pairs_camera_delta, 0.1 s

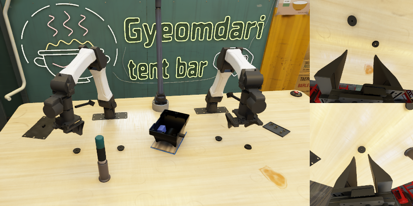R -349 130 1106, -2 89 45, 87 24 -43, 36. L 375 102 1111, 0 88 47, 99 -5 10, 75. Camera 761, 1 -87 -49

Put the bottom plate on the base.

R: position x=-36 y=-2 z=+19 rotation rx=-1.2 ry=+8.2 rz=+5.6 grip=+1
